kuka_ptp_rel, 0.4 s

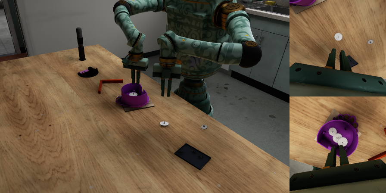R joints 97 1 -105 79 -115 89 15, 472 47 114, 0 0 -100, 61 -79 0, 11. L joints 80 53 -77 114 110 -119 144, 469 272 155, 10 14 -98, -71 71 3, 13. Torso joints 298. Base. Camera 1037 912 649, -50 -70 -52, -82 57 2

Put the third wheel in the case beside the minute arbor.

R: PTP_REL {A1 0.01, A2 0.02, A3 0.00, A4 0.05, A5 -0.01, A6 0.00, A7 0.03}
R: GRIP(10.5)
L: PTP_REL {A1 -9.68, A2 -1.94, A3 -0.58, A4 -3.99, A5 -14.18, A6 9.37, A7 -5.57}
